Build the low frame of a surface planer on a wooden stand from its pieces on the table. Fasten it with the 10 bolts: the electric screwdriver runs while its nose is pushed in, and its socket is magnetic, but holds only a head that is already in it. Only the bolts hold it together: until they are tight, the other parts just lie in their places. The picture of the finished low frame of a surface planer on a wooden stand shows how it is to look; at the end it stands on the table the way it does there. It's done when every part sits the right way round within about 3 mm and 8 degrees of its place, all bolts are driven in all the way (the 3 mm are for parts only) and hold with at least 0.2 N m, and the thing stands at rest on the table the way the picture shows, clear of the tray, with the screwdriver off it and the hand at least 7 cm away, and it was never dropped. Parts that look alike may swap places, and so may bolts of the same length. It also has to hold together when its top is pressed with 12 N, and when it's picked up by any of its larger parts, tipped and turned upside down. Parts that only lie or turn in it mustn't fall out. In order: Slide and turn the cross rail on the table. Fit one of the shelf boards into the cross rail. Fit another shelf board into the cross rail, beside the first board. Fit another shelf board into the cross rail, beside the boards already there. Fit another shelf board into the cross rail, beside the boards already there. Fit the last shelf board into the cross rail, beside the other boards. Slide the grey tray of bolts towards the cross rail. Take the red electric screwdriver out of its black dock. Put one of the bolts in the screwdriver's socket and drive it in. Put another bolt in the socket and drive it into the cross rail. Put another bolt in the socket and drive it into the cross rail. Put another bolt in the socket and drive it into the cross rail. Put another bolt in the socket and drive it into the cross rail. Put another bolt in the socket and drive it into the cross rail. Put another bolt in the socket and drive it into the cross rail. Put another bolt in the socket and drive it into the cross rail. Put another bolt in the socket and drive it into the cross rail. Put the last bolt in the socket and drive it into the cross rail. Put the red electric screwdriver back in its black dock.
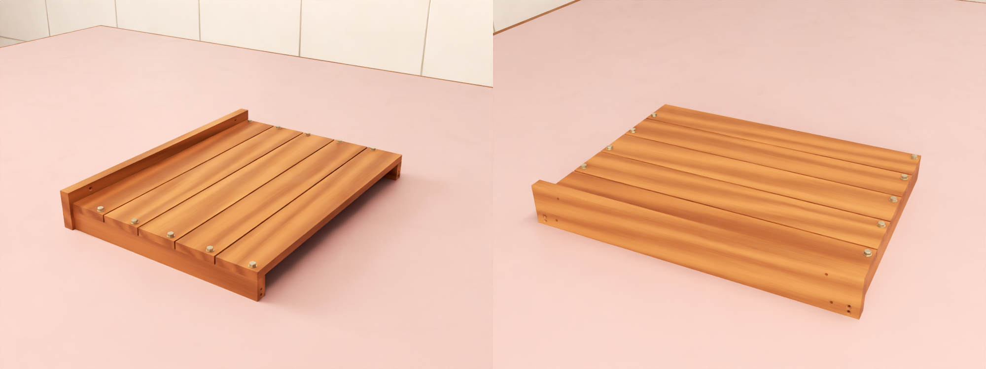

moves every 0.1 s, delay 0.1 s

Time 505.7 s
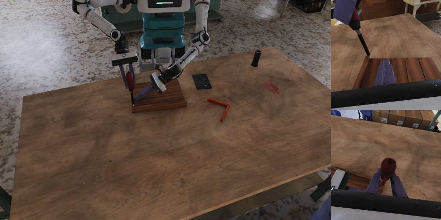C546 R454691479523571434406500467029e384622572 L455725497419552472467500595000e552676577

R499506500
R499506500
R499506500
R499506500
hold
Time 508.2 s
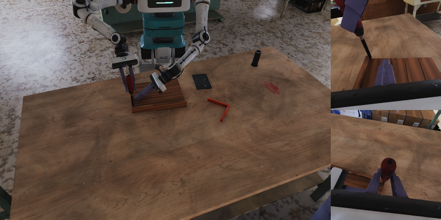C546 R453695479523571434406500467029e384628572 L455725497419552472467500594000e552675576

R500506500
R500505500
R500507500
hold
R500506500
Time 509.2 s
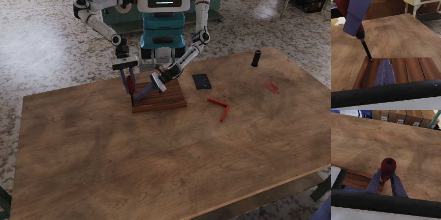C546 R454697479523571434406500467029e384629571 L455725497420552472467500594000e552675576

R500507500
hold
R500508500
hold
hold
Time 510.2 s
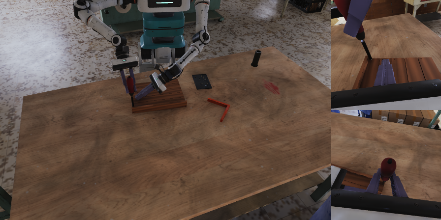C546 R454698479523571434406500467029e384629571 L455725497420552472467500594000e552675576

hold
hold
R500508500
hold
hold
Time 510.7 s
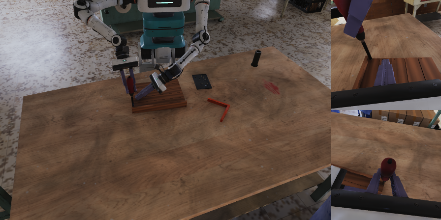C546 R454698479523571434406500467029e384629571 L455725497420552472467500594000e552675576

hold
hold
hold
hold
hold
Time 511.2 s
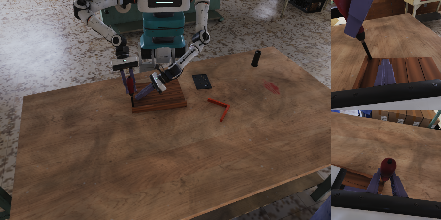C546 R454698479523571434406500467029e384629571 L455725497420552472467500594000e552675576

R500508500
hold
hold
hold
hold
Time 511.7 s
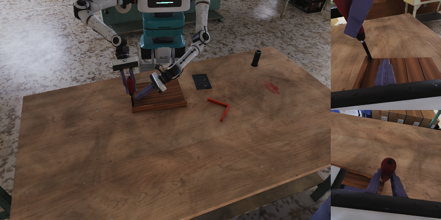C546 R454698479523571434406500467029e384630571 L455725497420552472467500594000e552675576

hold
R500508500
hold
hold
hold
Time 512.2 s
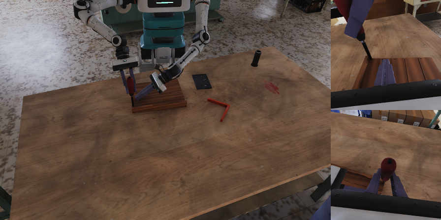C546 R454699479523571433406500467029e384630571 L455725497420552472467500594000e552675576

hold
hold
hold
hold
R500508500
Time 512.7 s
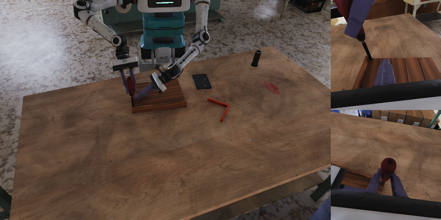C546 R454699479523571434406500467029e384630571 L455725497420552472467500594000e552675576

hold
hold
hold
hold
hold
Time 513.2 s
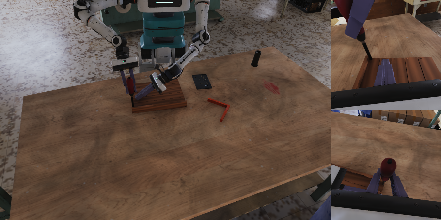C546 R454699479523571433406500467029e384630571 L455725497420552472467500594000e552675576

hold
hold
R500508500
hold
hold
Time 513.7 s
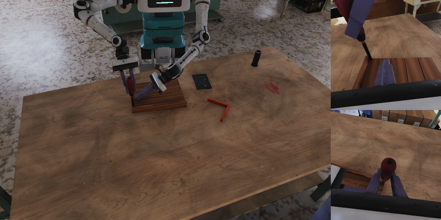C546 R454699479523571433406500467029e384630571 L455725497420552472467500594000e552675576

hold
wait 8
Re496566513
hold
hold
hold
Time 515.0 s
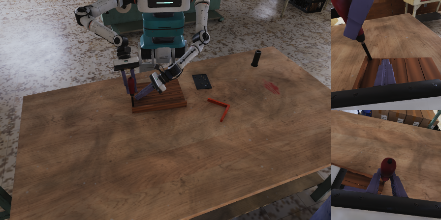C546 R454699479521572434406497467029e384642573 L455725497419552472467500595000e552675576

hold
hold
hold
hold
hold
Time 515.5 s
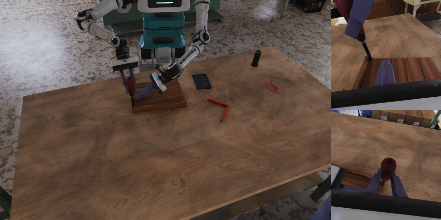C546 R454699479523571433406500467029e383646574 L455725497420552472467500594000e552675576

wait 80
R499506500
R499504500
R500500500
R500497500
R500494500
R500490500
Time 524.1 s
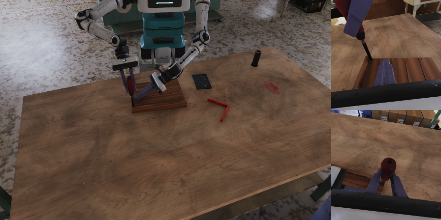C546 R454698479523571434406500467029e383645574 L455725497419552472467500595000e552675576

R500489500 L503499502
R501494500 L504496502
R501496500 L505489502
R501496500 L506483504500500500509
R500490500 L512479506500502498500
